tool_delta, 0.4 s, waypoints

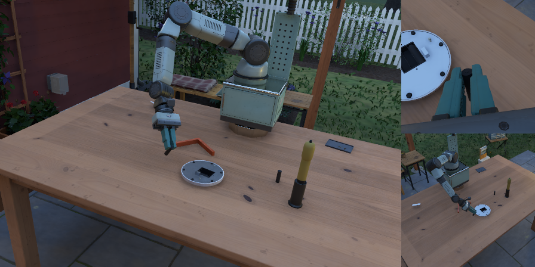R -61 593 1095, 24 64 -73, -86 -21 -46, 13. Camera 696, 4 44 90, 100 -8 0

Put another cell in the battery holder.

R537445536519455477495
